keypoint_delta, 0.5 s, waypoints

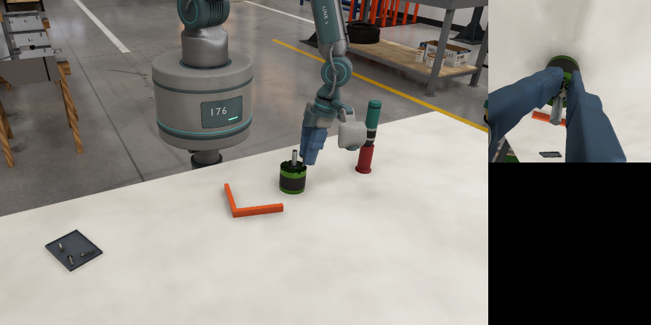R 181 550 967, -21 97 -11, 34 -3 -94, 10. Base. Camera 635, 0 50 87, 100 -1 0

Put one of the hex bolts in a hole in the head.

R500502500501501495498501504
